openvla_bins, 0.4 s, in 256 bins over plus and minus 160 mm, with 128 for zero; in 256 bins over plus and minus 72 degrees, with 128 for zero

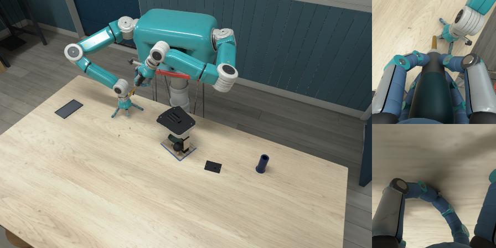R -362 -62 1527, 1 68 74, 32 70 -64, 0, tips 0 -5 110, 94 0 111, 0 6 110, -91 0 113. L -223 -205 1173, -54 44 72, -65 -76 -2, 22, tips 0 17 123, 16 0 123, 0 -19 122, -18 0 122. Base. Camera 1079, -1 -67 -74

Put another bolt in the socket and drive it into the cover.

129 120 119 128 128 128 0 128 128 129 126 128 130 128 128 128 130 128 129 128 128 128 128 128 128 15 128 128 128 128 128 128 128 128 127 128 128 128 128 128 128
